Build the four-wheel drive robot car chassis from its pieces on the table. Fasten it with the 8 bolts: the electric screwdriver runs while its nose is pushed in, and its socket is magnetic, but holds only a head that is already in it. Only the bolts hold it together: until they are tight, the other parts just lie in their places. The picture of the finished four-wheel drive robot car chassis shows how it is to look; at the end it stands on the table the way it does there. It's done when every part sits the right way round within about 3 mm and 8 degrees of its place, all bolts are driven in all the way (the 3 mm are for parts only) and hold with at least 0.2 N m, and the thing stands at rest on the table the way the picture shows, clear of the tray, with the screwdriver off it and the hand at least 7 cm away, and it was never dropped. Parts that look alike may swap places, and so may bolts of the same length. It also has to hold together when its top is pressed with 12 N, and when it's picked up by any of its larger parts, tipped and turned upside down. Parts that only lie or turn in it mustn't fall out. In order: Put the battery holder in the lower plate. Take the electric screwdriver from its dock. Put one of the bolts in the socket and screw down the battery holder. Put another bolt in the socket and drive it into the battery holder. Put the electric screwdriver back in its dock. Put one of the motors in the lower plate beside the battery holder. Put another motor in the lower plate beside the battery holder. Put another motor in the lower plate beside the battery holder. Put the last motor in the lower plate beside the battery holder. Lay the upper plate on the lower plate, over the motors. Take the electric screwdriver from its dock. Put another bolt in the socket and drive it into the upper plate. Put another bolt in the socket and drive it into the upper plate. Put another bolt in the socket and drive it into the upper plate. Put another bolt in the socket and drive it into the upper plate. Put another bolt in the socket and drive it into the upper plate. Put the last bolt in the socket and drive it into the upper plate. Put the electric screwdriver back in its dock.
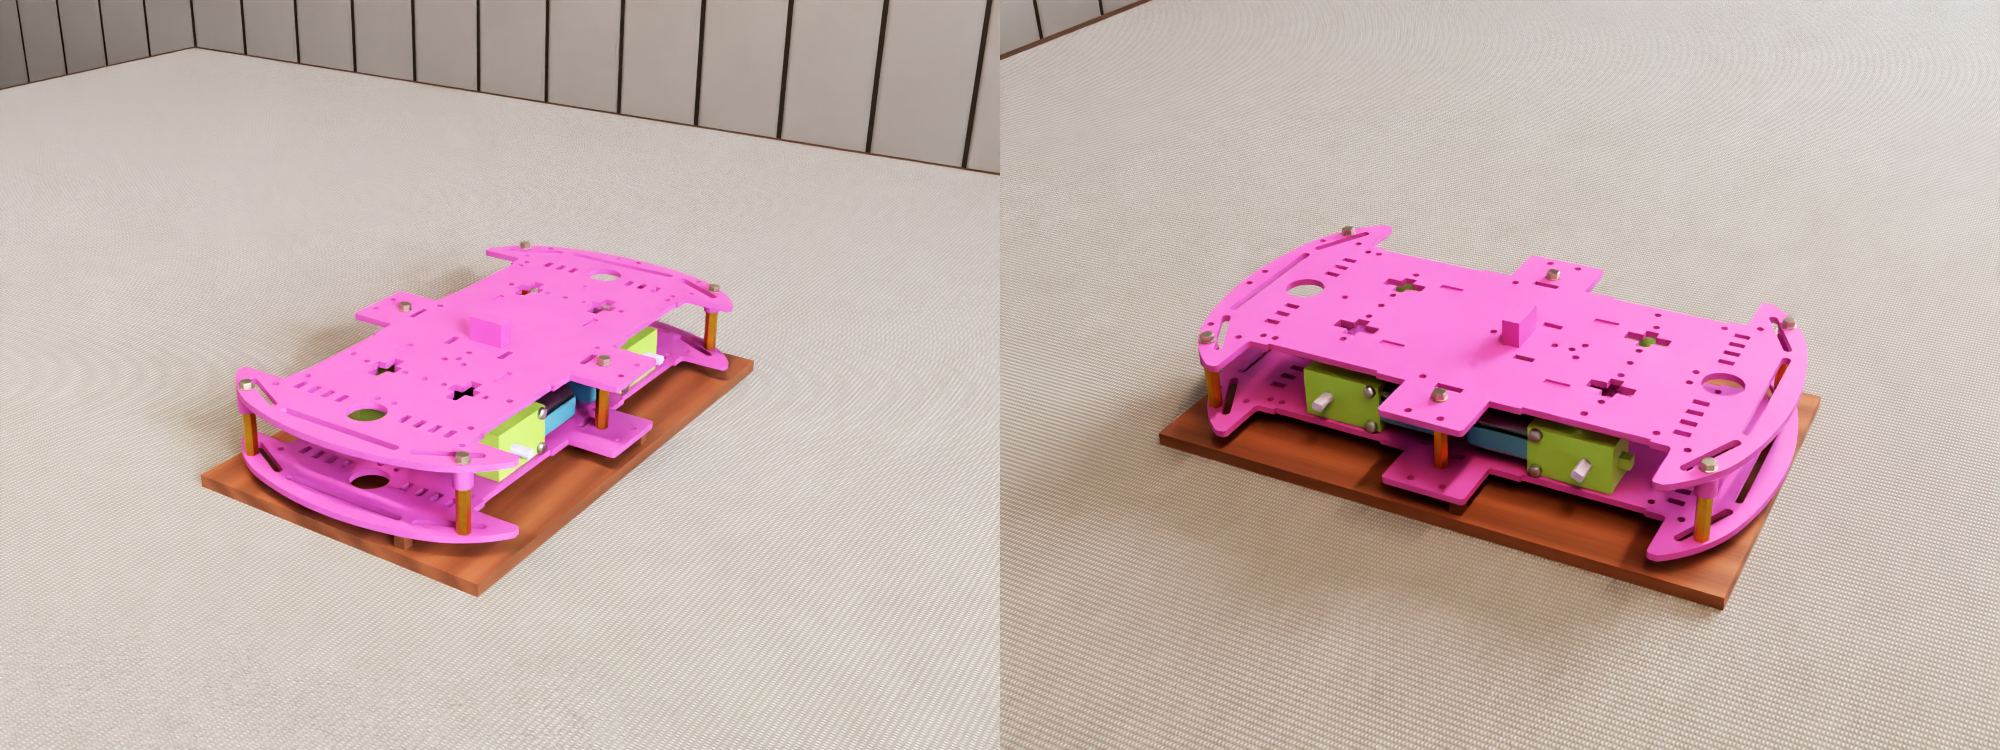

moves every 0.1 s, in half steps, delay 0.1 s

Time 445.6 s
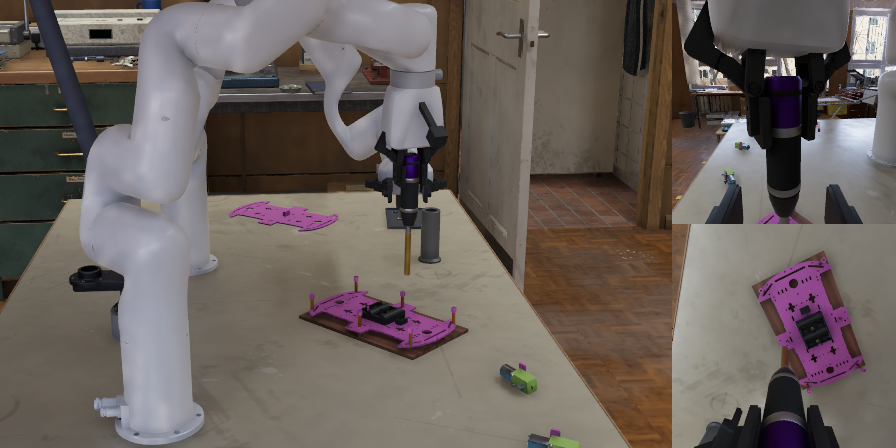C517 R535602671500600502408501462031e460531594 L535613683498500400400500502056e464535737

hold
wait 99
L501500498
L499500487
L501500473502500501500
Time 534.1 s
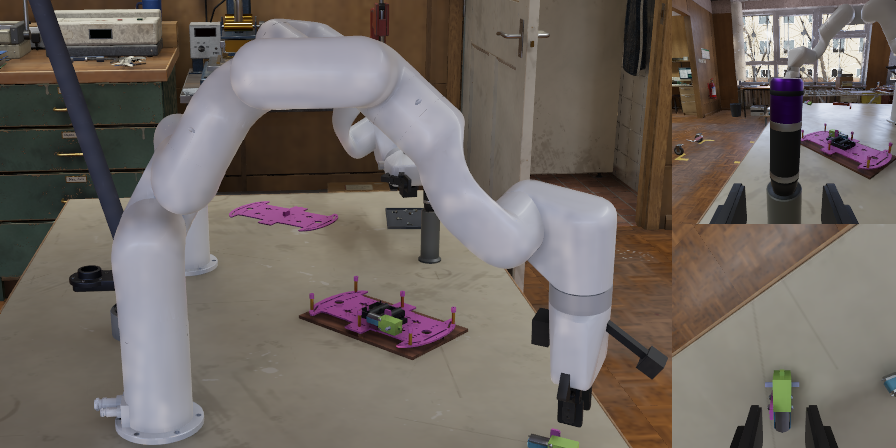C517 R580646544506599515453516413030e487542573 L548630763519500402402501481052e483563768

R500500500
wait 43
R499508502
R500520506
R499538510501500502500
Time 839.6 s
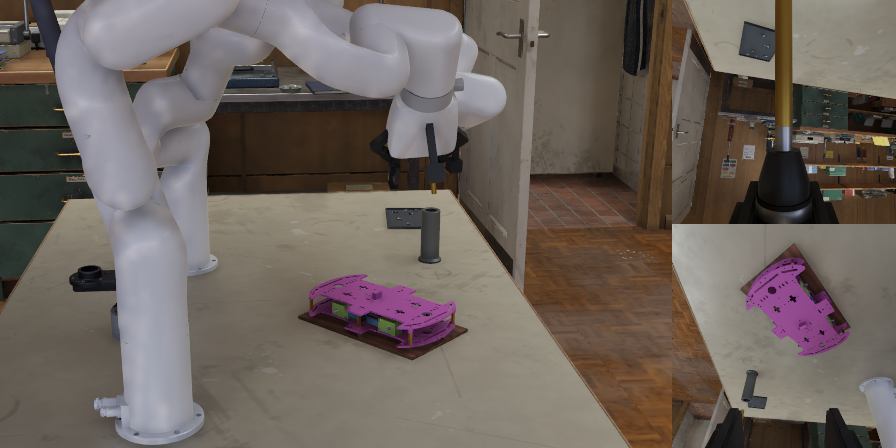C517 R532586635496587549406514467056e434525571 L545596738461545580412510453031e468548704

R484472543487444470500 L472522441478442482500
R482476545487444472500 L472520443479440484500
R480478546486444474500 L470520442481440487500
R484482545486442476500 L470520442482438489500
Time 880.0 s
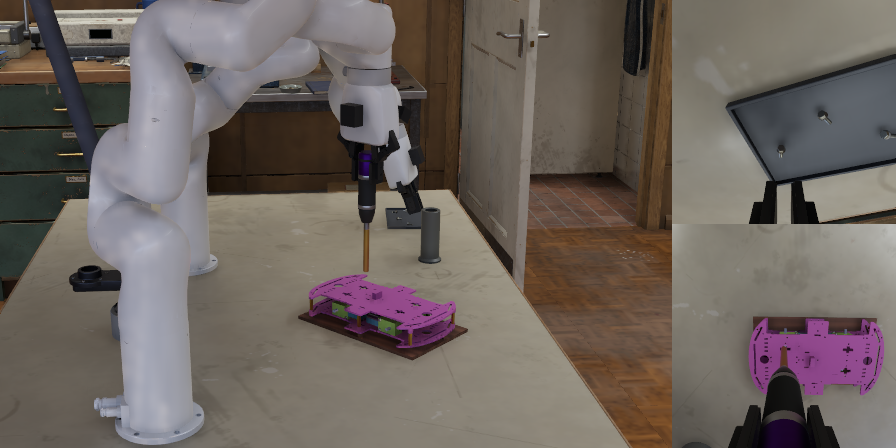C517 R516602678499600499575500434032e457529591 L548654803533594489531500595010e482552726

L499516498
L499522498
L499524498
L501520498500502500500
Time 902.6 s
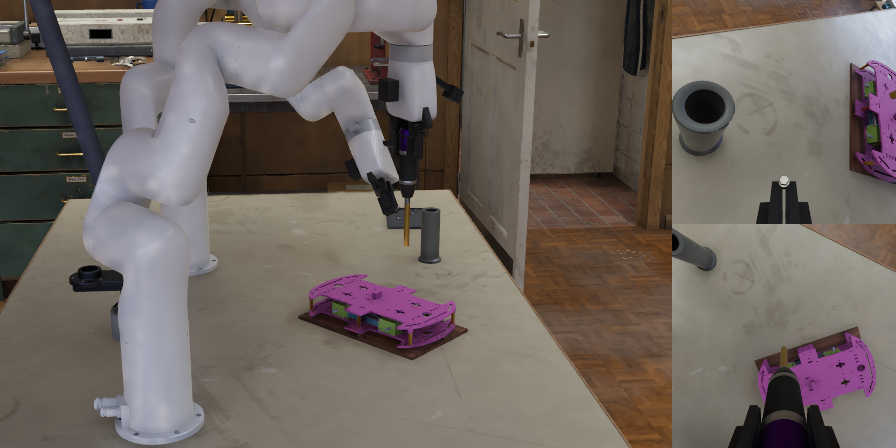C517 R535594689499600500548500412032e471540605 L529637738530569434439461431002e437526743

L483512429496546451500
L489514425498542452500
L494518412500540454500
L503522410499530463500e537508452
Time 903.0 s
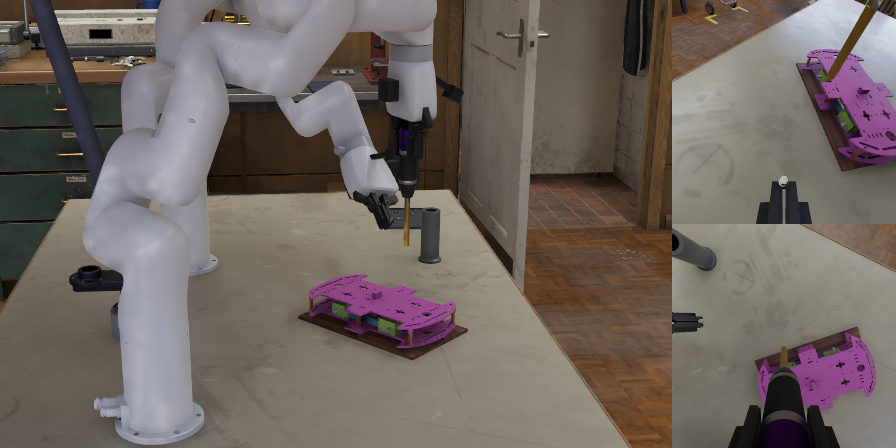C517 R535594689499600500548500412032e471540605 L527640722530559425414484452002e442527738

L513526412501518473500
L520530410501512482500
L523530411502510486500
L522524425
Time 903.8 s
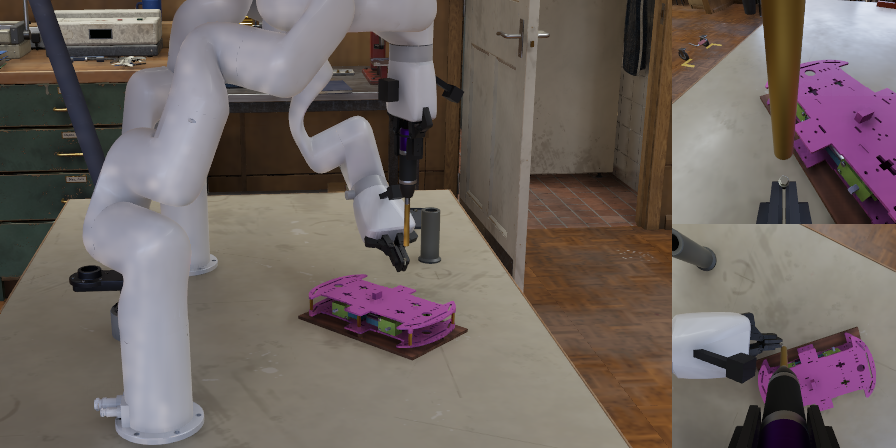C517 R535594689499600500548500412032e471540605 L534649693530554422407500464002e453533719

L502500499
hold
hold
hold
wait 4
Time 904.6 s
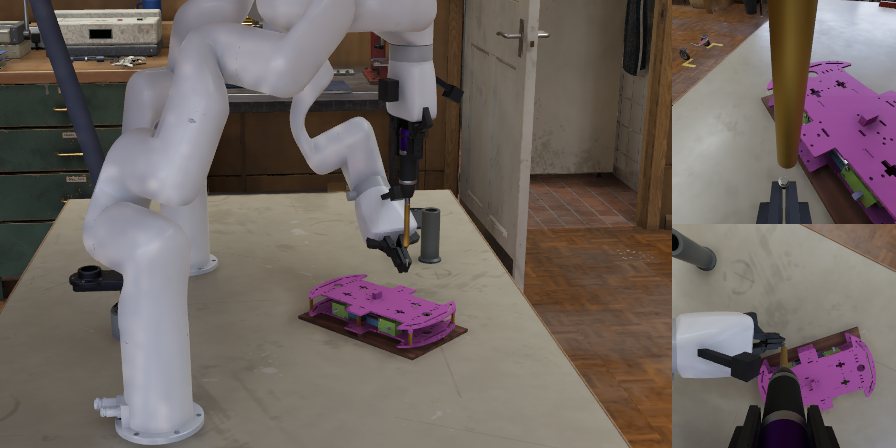C517 R535594689499600500548500412032e471540605 L534649693530554422407500464002e453533719

hold
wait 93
R502506501
R503518503
R502526501
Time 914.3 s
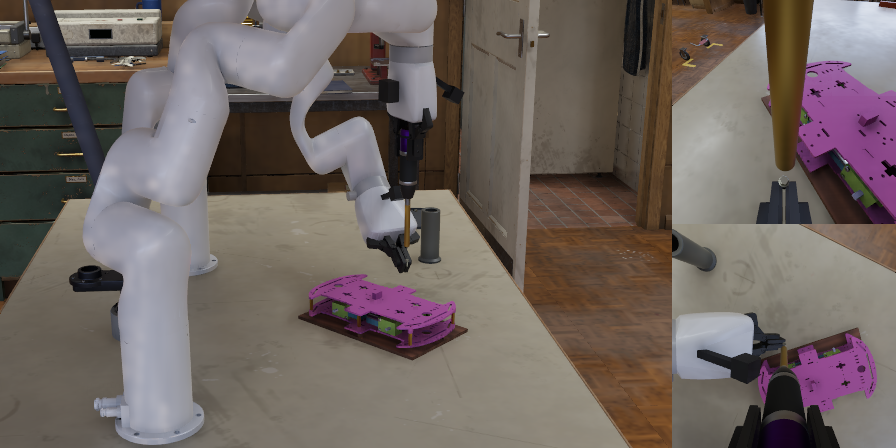C517 R535596689499600500548500412032e471540605 L534649693530554422407500464002e453533719

R500528500
R502518501
R500510500 L500498500
R500506500
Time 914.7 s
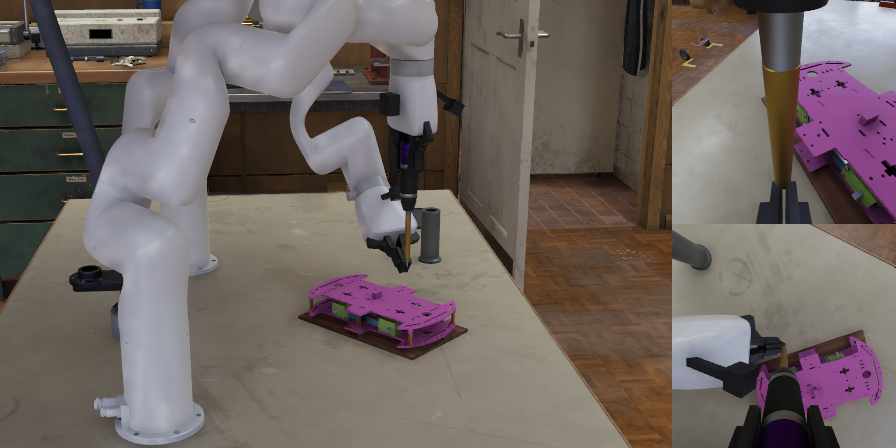C517 R536601689499600500548500412032e471540605 L534649693530554422407500464002e453533719

R500502500500496500500
R500502500499462502500
R501502498499426502500
R500502500500410500500
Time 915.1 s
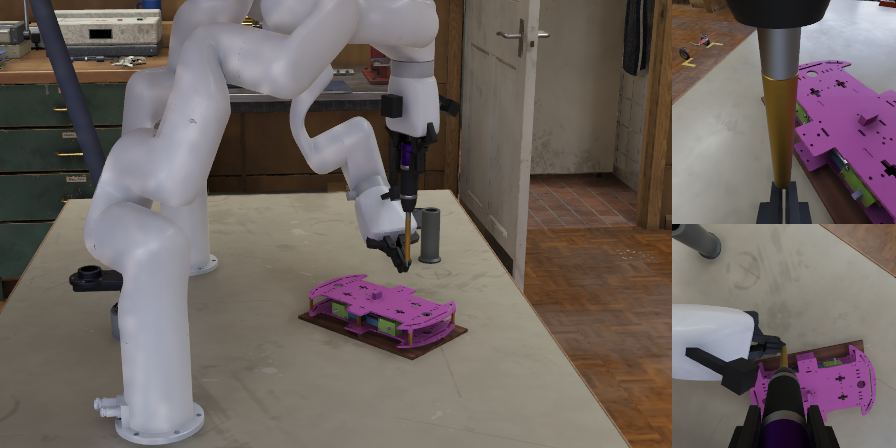C517 R536601689499600500571501430032e472540604 L534649693530555422407500464002e453533719

R499502502500414500500
R498502501500468500500
R499502498500536500500
R499500498500576500500
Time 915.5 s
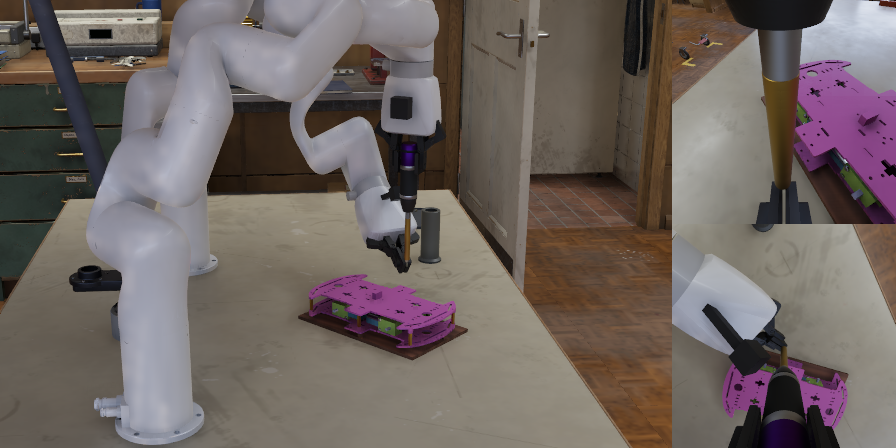C517 R536601689499600500585500447032e472540604 L534649693530555422407500464002e453533719

R501500498500594500500 L500498500
R502500499500598500500
R502500501500598500500
R502500501500600500500
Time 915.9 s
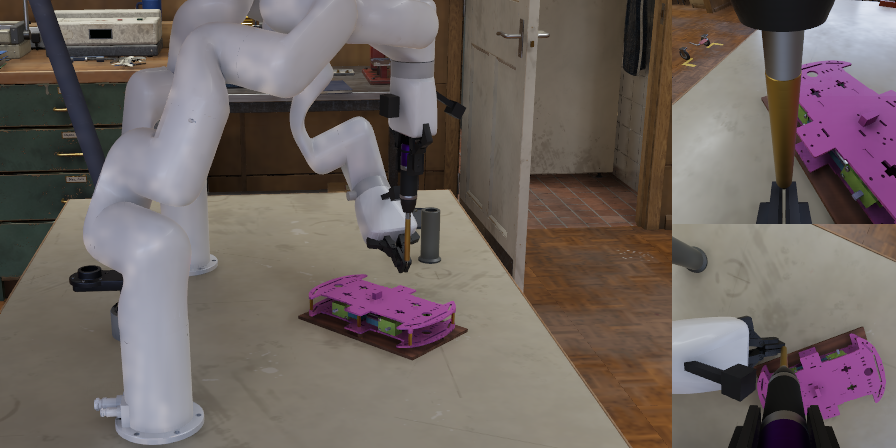C517 R536601689499600500518500402032e471540605 L534649693530554422407500464002e453533719

R499498502500594500500
R499498502500558500500
R499498502500510500500
R500498500500466500500
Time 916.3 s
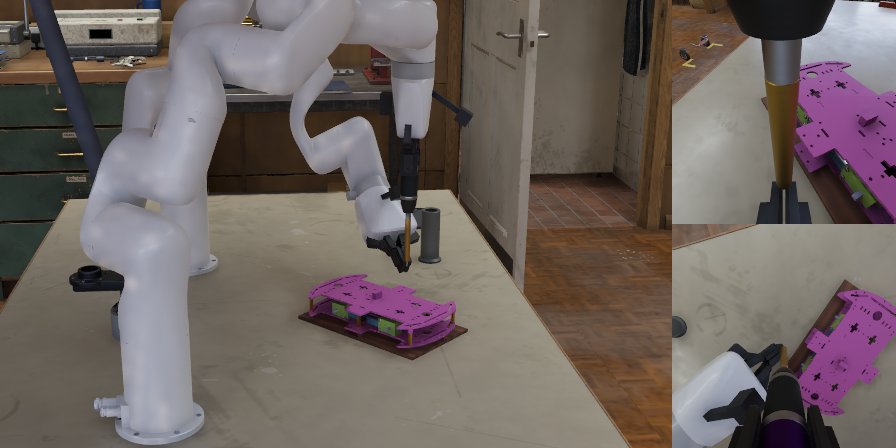C517 R536601689499600500484500401032e470540606 L534649693530554422407500464002e453533719

R500498500502432501500
R500498500502416501500
R500500500502420501500
R500500500500448500500
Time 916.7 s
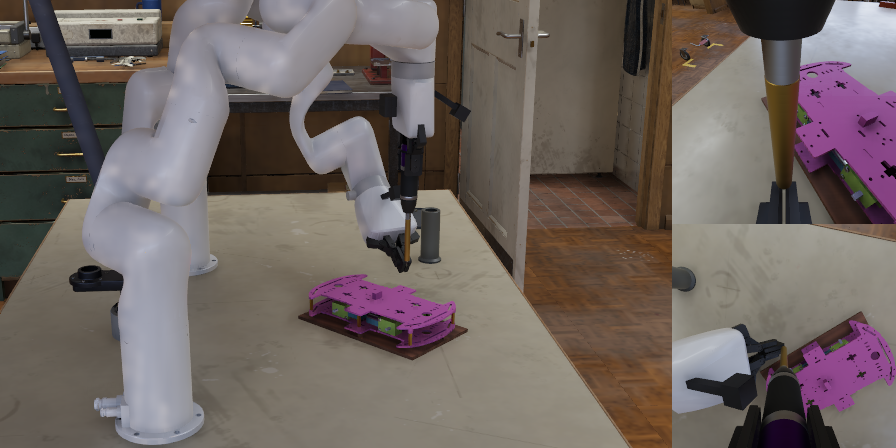C517 R536601689499600500545501411032e471540605 L534649693530554422407500464002e453533719

R500500500500482500500
hold
hold
hold
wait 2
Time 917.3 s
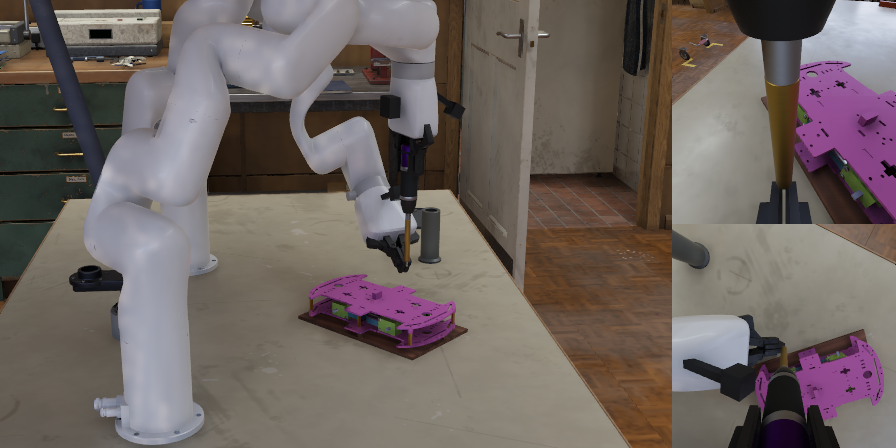C517 R536601689499600500547501412032e471540605 L534649693530555422407500464002e453533719

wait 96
L500500500500500500514
L500500500500500500506
hold
hold
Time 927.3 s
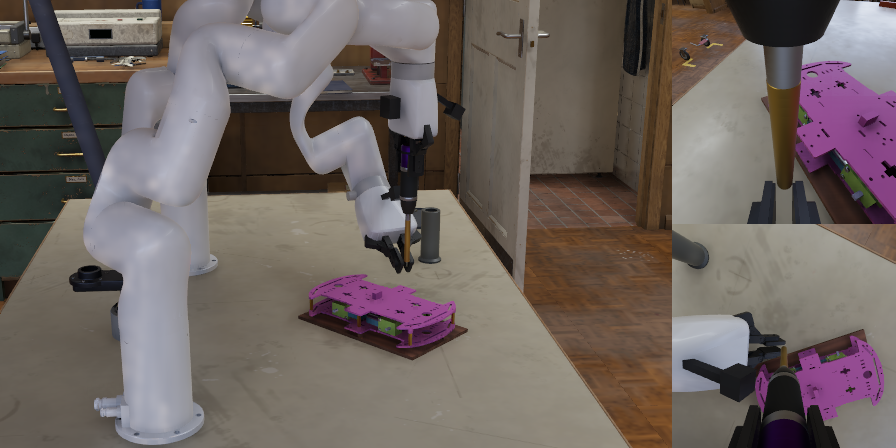C517 R536602689499600500547501412032e471540605 L534649693530554422407500464020e453533719

hold
hold
R500496500
hold
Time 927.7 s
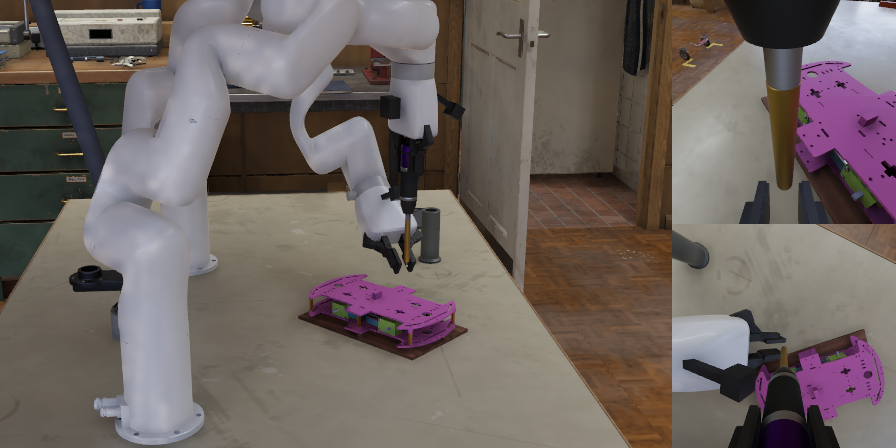C517 R536602689499600500547501412032e471540605 L534649693530554422407500464015e453533719

hold
hold
R500496500
R500486500
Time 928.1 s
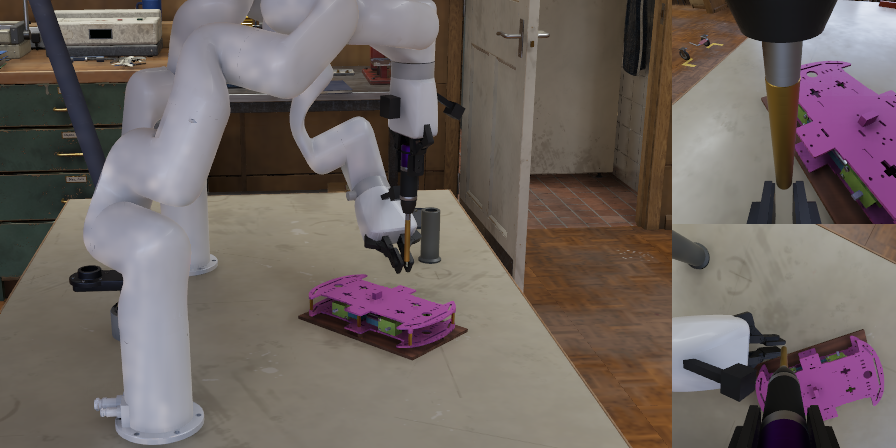C517 R536601689499600500547501412032e471540605 L534649693530555422407500464012e453533719

R499472498501502498500
R492464483503520497500
R487464470505540495500 L499500502
R485480457507554496500 L498500508
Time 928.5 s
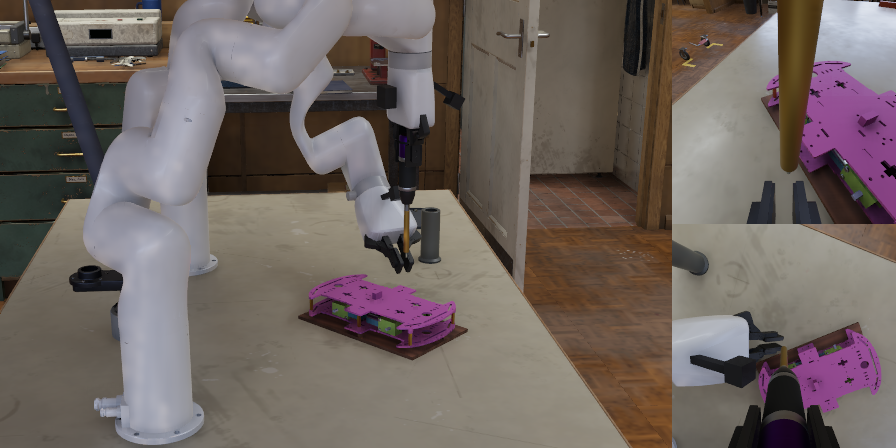C517 R534595685501600502533502406032e467536600 L534649693530554422407500464012e453533719

R479498453509560498500 L492498514
R478506449509564498500 L479492509502502501500
R480504449509564496500 L466488495506504502500
R480504449511564499500 L459480468508506502500
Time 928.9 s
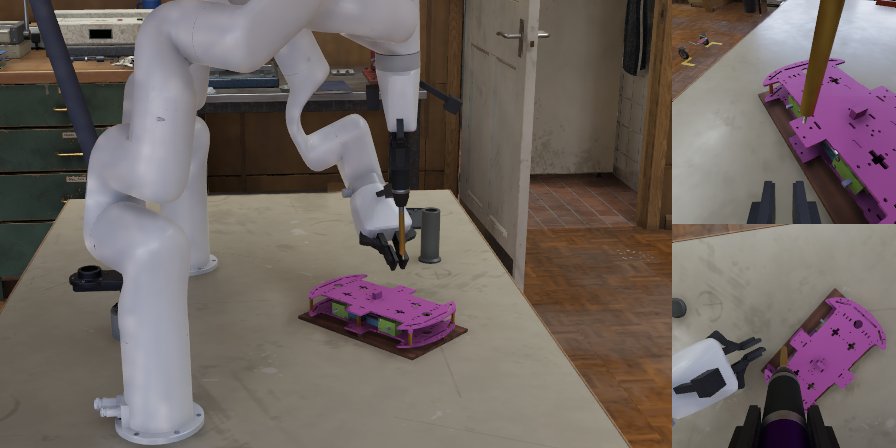C517 R529596673506599508479510403032e456529589 L528647693528557423406500465012e449530723

R480506449513562499500 L456474449510506503500
R489518464510548501500 L456474439512506503500
R493534478506532502500 L456480439511506505500
R499536489502516501500 L469500454507504504500
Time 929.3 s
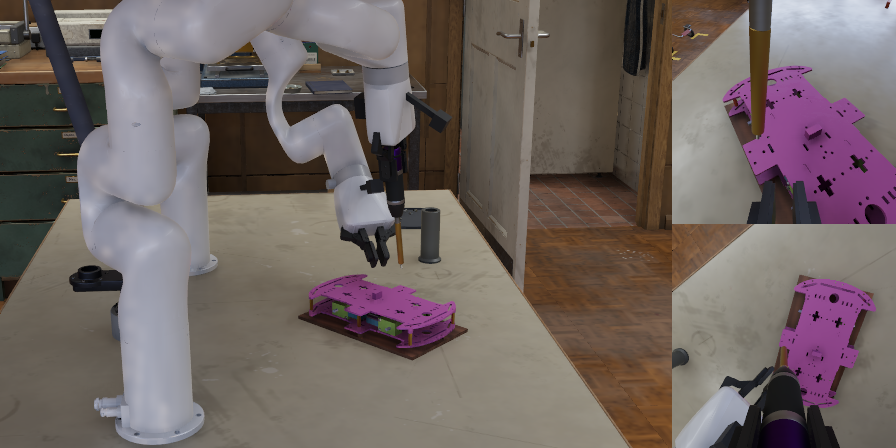C517 R527602666509599512449515415032e448526582 L519642681523563426405500470012e438526734

R502518501 L477520469506504502500
R501508502 L488526484
L498518493
hold
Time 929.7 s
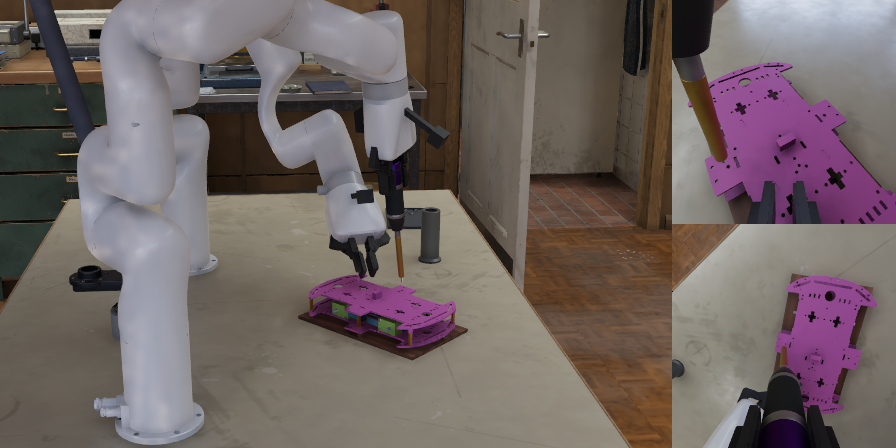C517 R527603666510599513449516416032e449526582 L517647678522564427404500471012e440527730

hold
hold
hold
hold
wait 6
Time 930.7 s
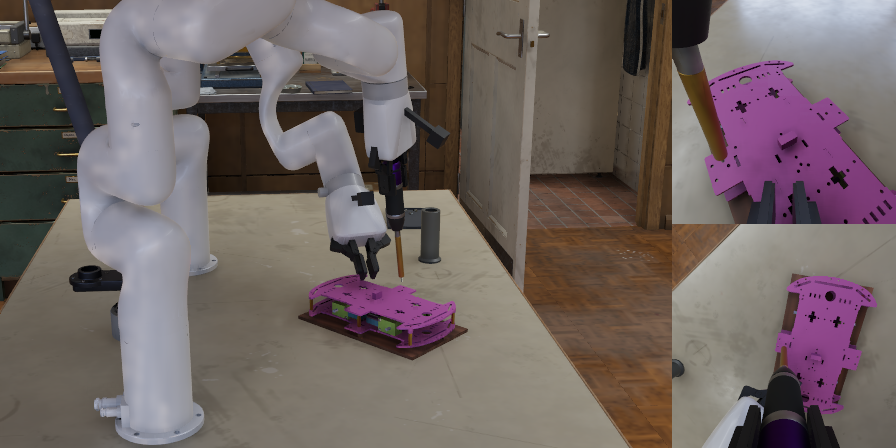C517 R527603666510599513449516416032e449526582 L517647678522564427404500471012e440527730

hold
hold
hold
hold
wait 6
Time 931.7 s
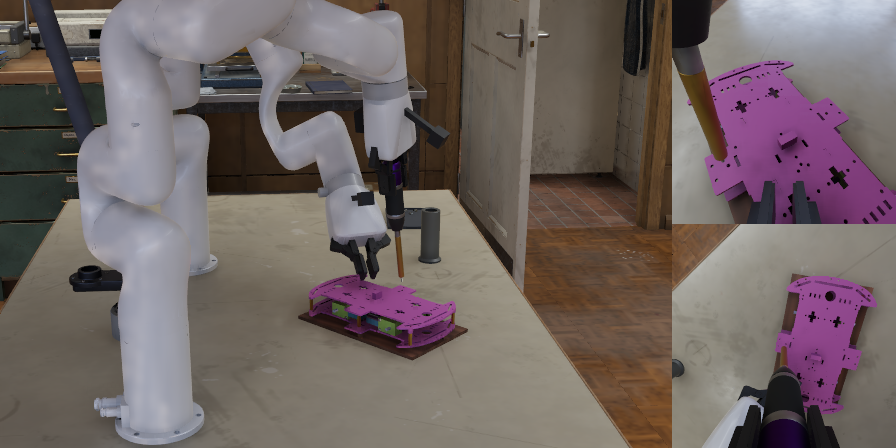C517 R527603666510599513449516416032e449526582 L517647678522564427404500471012e440527730

hold
hold
hold
hold
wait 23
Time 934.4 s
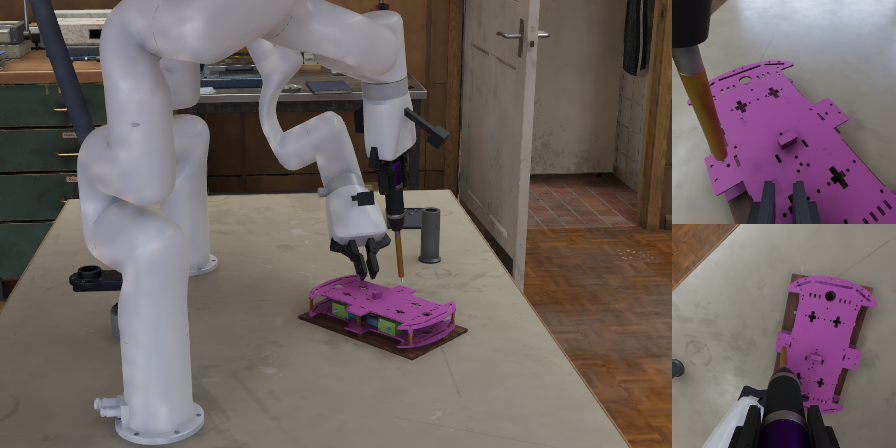C517 R527603666510599513449516416032e449526582 L517647678522564427404500471012e440527730

hold
hold
hold
hold
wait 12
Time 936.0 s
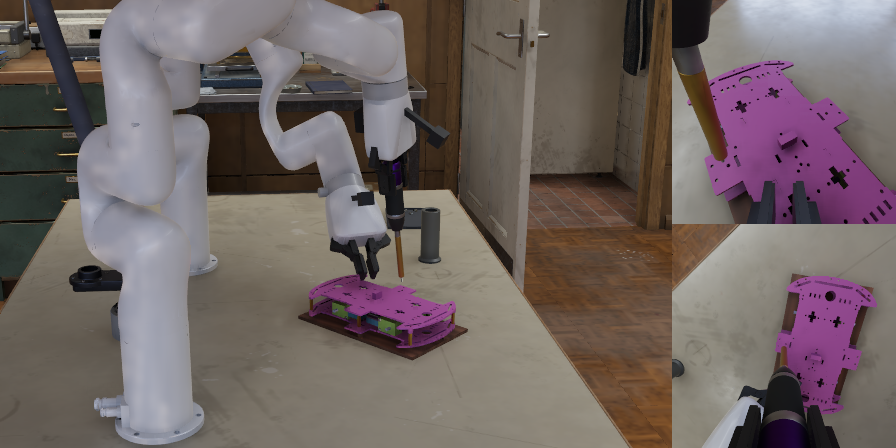C517 R527603666510599513449516416032e449526582 L517647678522564427404500471012e440527730

hold
hold
hold
hold
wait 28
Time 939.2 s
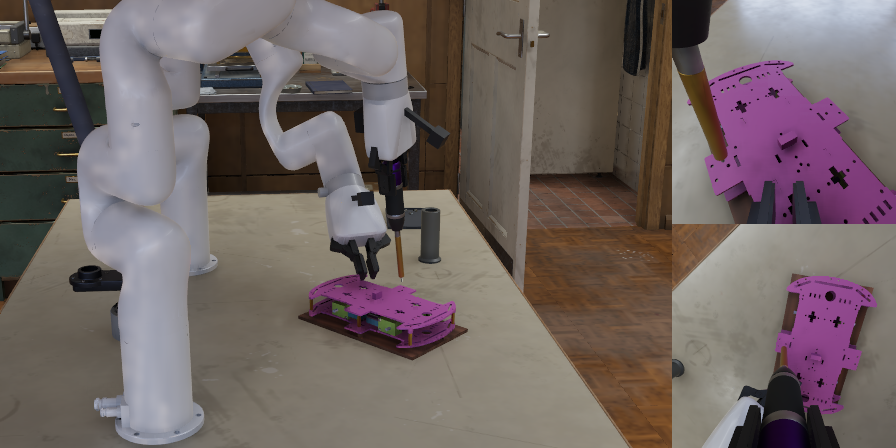C517 R527603666510599513449516416032e449526582 L517647678522564427404500471012e440527730

hold
hold
hold
hold
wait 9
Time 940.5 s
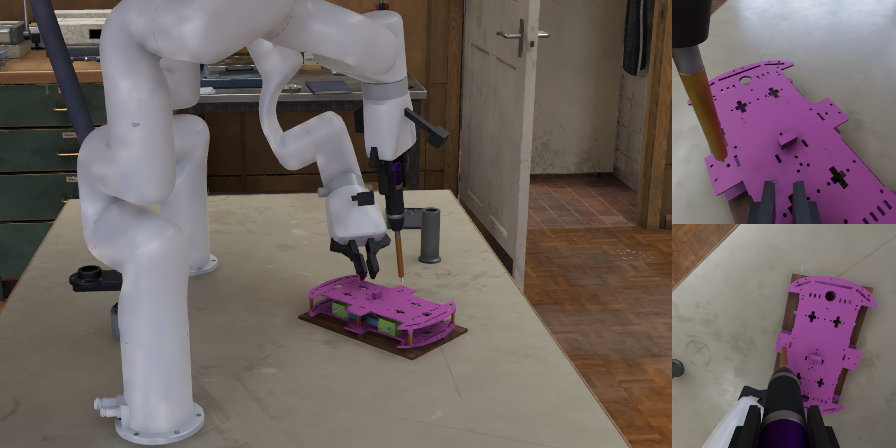C517 R527603666510599513449516416032e449526582 L517647678522564427404500471012e440527730

hold
hold
hold
hold
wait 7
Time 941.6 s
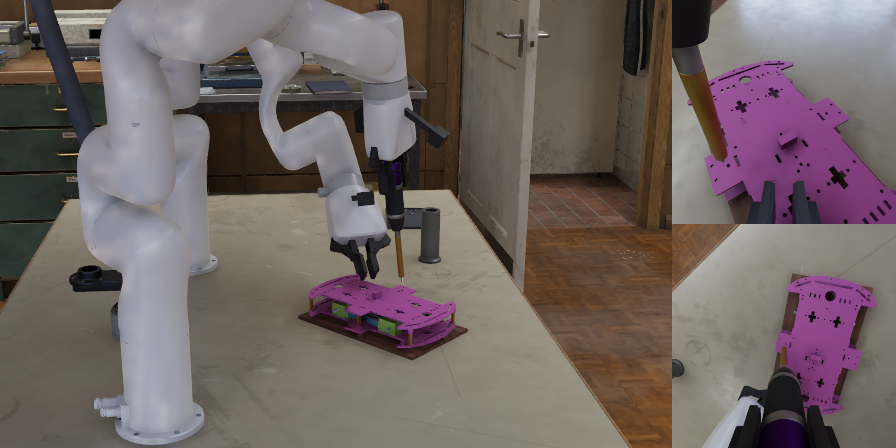C517 R527603666510599513449516416032e449526582 L517647678522564427404500471012e440527730

hold
hold
hold
hold
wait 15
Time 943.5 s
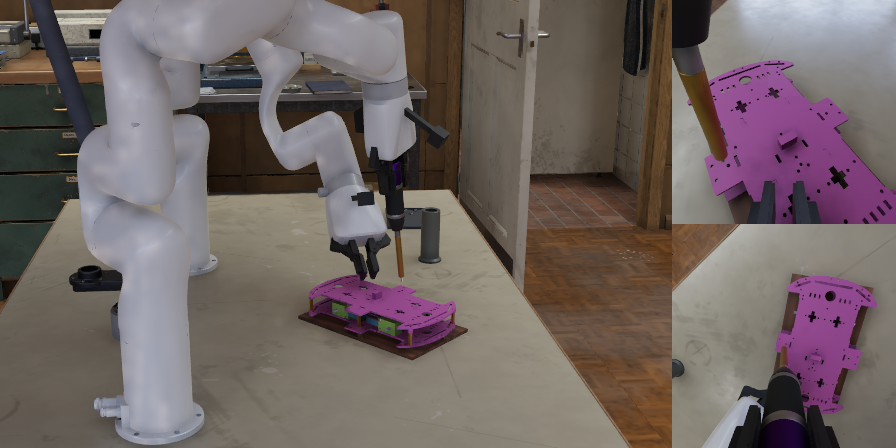C517 R527603666510599513449516416032e449526582 L517647678522564427404500471012e440527730

hold
hold
hold
hold
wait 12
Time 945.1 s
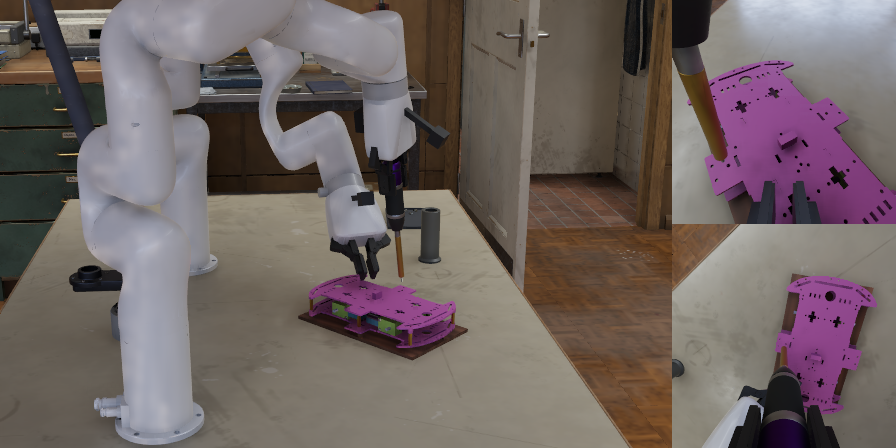C517 R527603666510599513449516416032e449526582 L517647678522564427404500471012e440527730

hold
hold
hold
hold
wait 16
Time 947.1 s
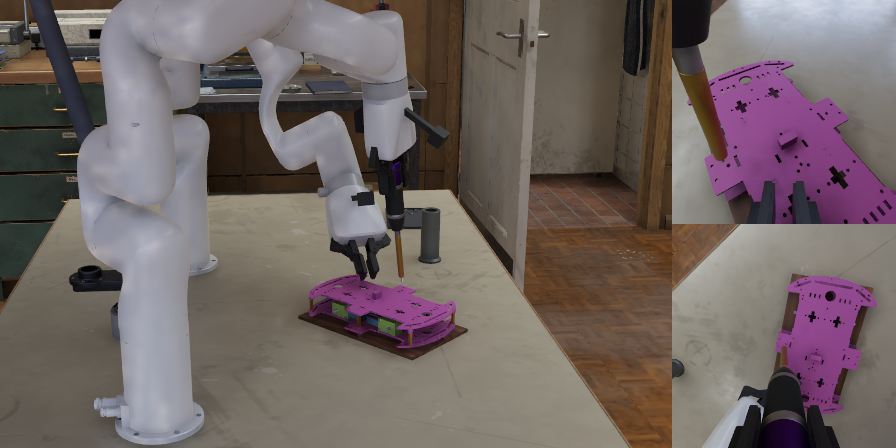C517 R527603666510599513449516416032e449526582 L517647678522564427404500471012e440527730

hold
hold
hold
hold
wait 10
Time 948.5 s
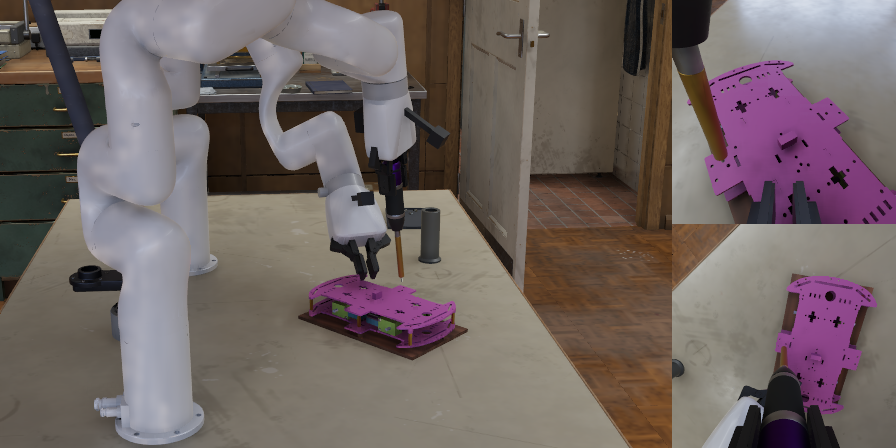C517 R527603666510599513449516416032e449526582 L517647678522564427404500471012e440527730

hold
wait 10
R502502501 L500502500
R502506501 L500508500
R502512501 L500512500
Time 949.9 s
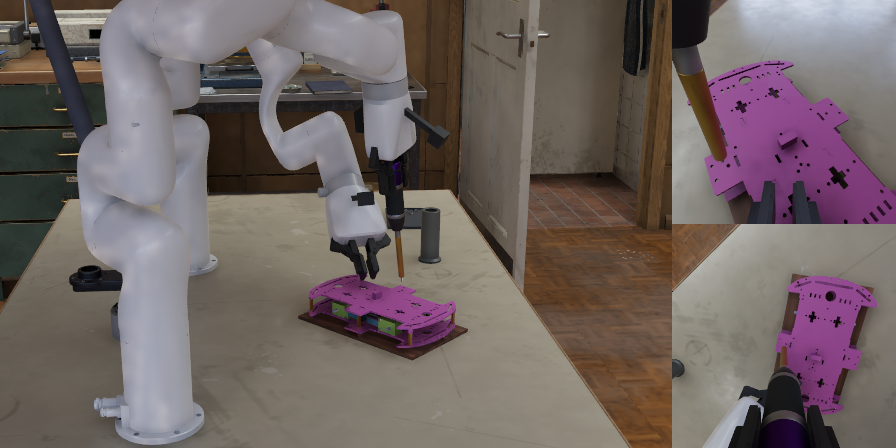C517 R528604667510599513449516416032e449526582 L517647678522564427404500471012e441527729

R502512501 L498512499
R502510501 L498510499
R500506500 L498508501
R498504499 L499506502
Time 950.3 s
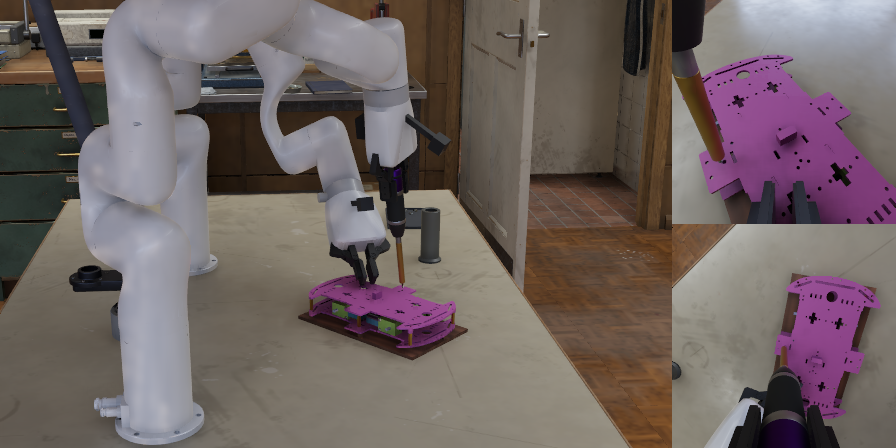C517 R528606667510599513449516416032e449526583 L517649678522564427404500471012e442528727

R498502499
R500500500
hold
R499500498
R499502498
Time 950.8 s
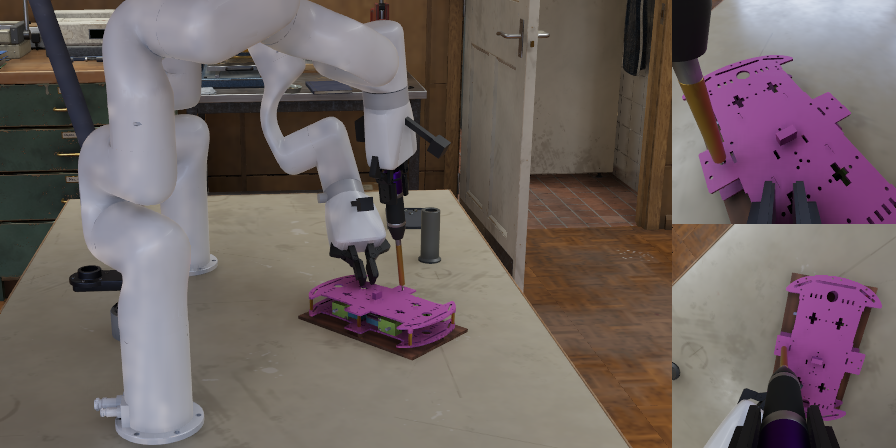C517 R528607666510599513449516416032e449526583 L517649678522564426404500471012e442528727

R498502499
R498502499
hold
R499500498
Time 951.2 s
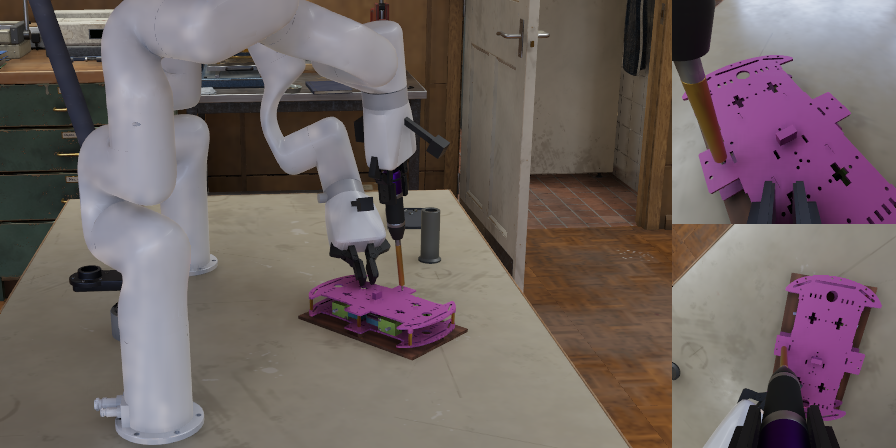C517 R527607666510599513449516416032e449526582 L517649678522564426404500471012e442528726

R499500498
R499500498
hold
hold
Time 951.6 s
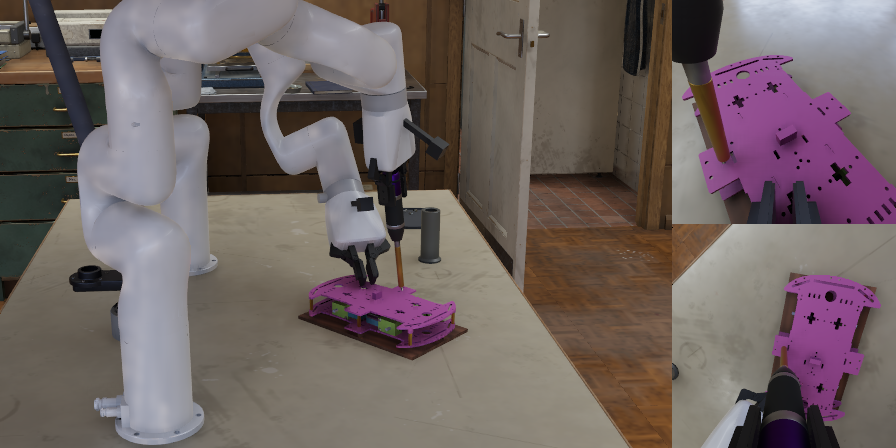C517 R527608666510599513449516416032e449526582 L517649678522564426404500471012e442528726

hold
R500498500
R501498502
hold
hold
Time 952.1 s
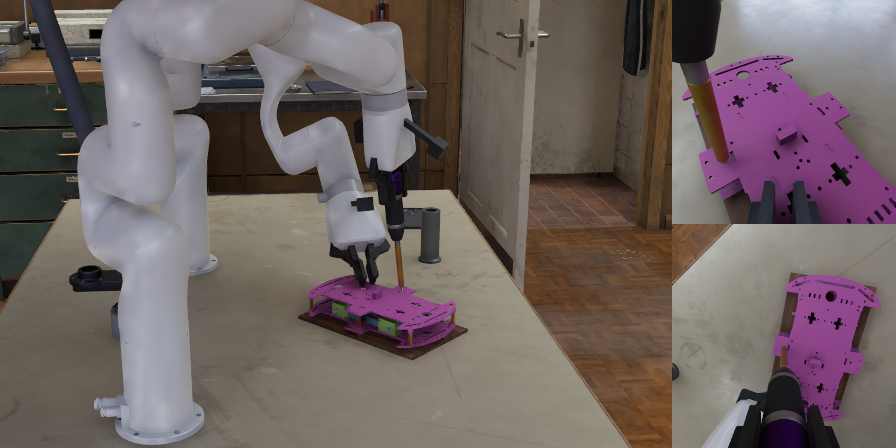C517 R527608666510599513449516416032e449526583 L517649678522564426404500471012e442528727

hold
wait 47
R503498503497500503500
R510498509494500507500
R513498514491500510500
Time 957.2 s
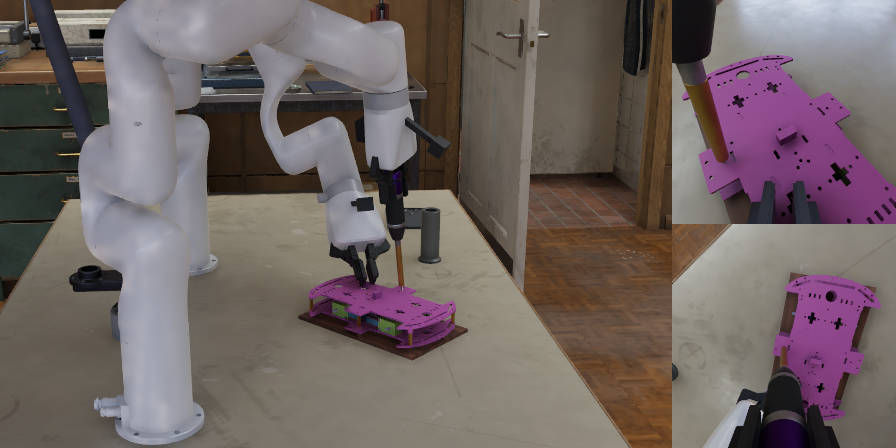C517 R528607667508599511449513415032e451527585 L517649678522564426404500471012e442528727

R514498516489500510500
R514498516489500510500
R513500514492500508500
R512500511494500507500
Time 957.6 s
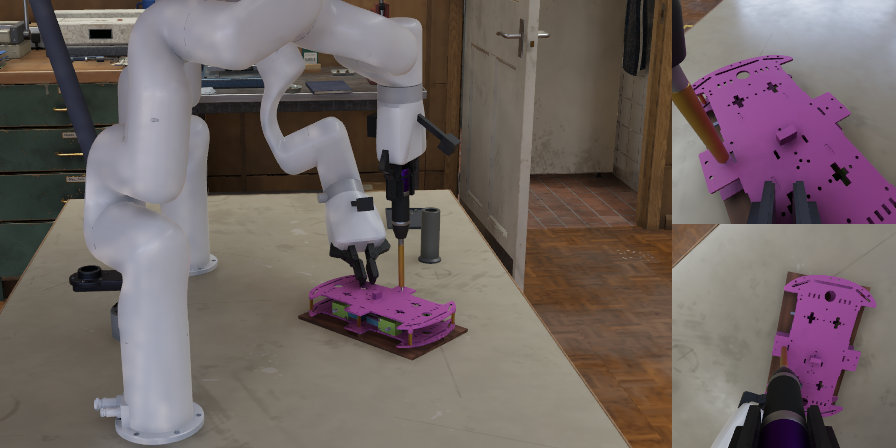C517 R531607670501600503448504415032e459530591 L517649678522564426404500471012e442528727

R506500508495500505500
R503498505497500503500
hold
hold
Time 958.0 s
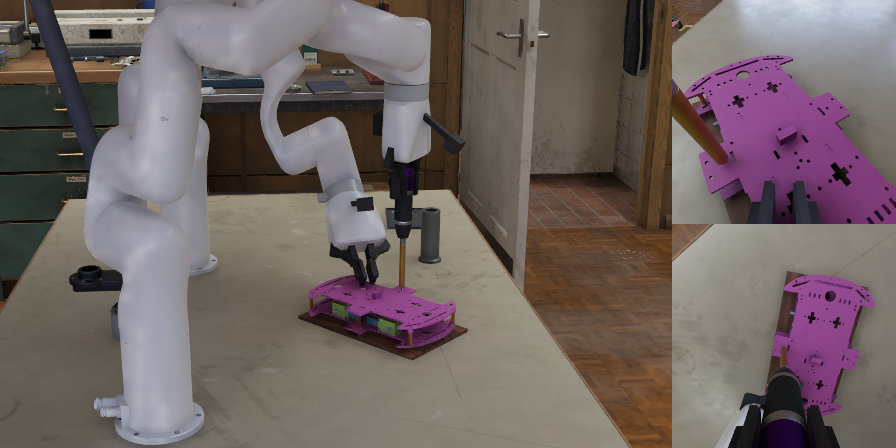C517 R532607672499600501448500415032e461531593 L517649678522564426404500471012e442528726

hold
hold
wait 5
R500498500499500502500
hold
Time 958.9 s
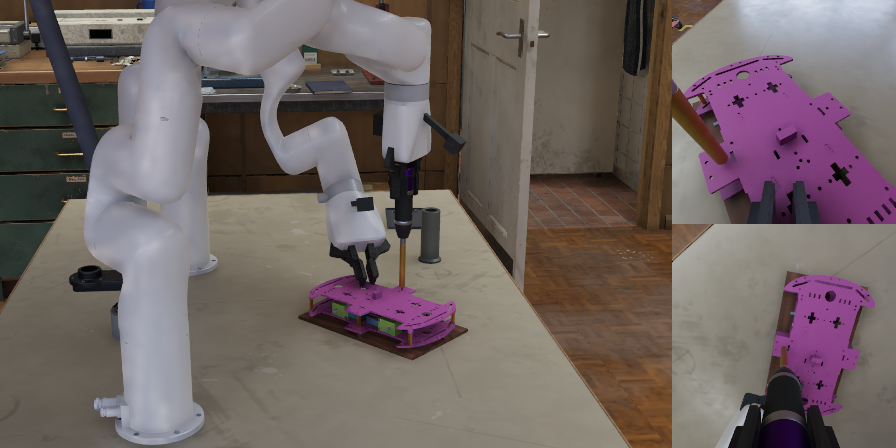C517 R532607672499600501448500415032e461531593 L517649678522564426404500471012e442528726

hold
hold
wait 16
R500500500
R499504498
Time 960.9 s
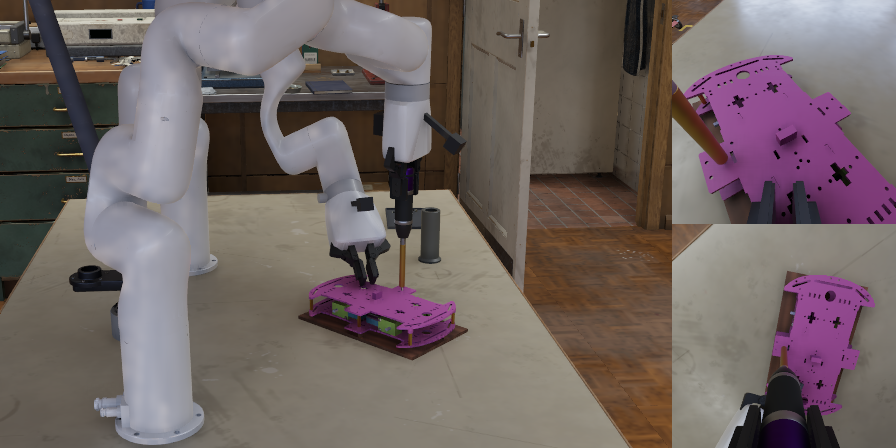C517 R533608672499600501448500415032e461531593 L517649678522564426404500471012e442528726

R499508498
R497508497
R497510497
R495512497
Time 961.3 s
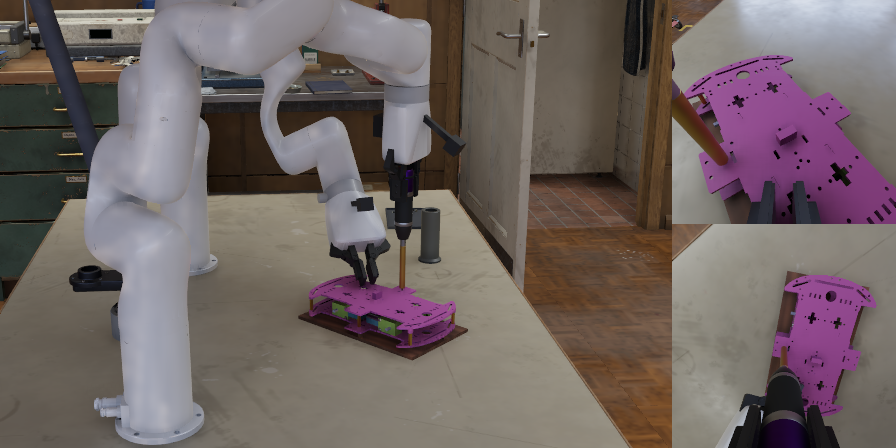C517 R532608671499600502448501415032e461531593 L517649678522564426404500471012e442528726

hold
R495512495
hold
R497514495
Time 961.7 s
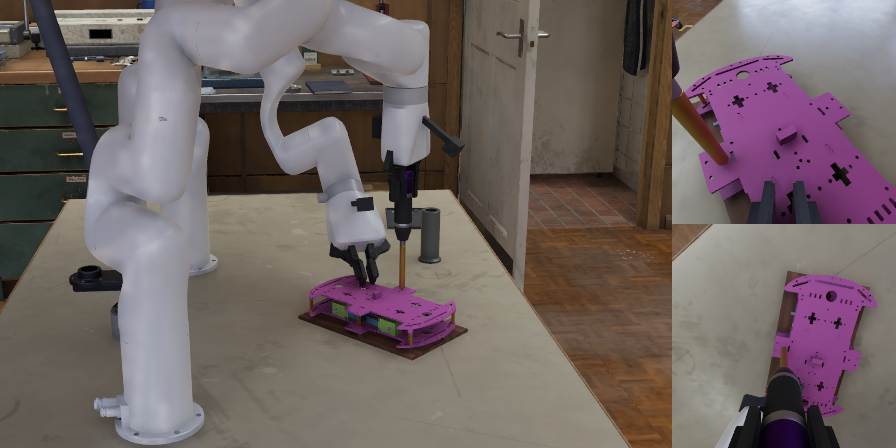C517 R532609671500600502448502415032e460531592 L517649678522564426404500471012e442528726

R497514497
R497514497
R497514497
R497516497
